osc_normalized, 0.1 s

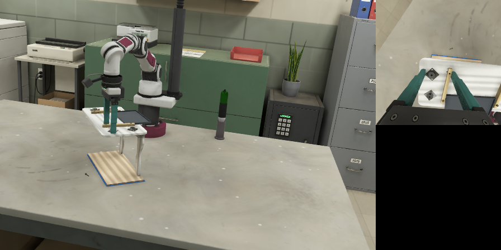R 544 14 205, 0 0 -100, -79 -62 0, 66. Camera 1778 473 669, -94 -15 -32, -19 98 9

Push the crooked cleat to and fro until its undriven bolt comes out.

[0.004, 0.001, 0.001, 0.000, 0.000, 0.000, -0.38]
